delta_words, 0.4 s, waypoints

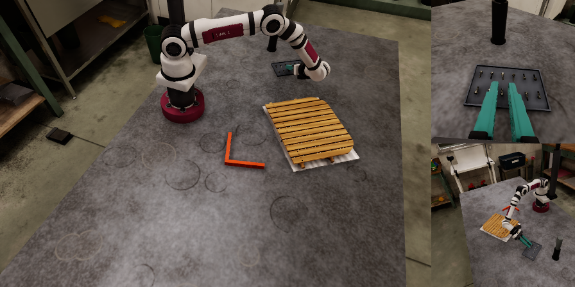R 336 712 979, -15 53 84, 98 0 18, 16. Camera 745, 0 79 61, 100 0 0

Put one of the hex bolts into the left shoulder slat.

R down 16 close 4
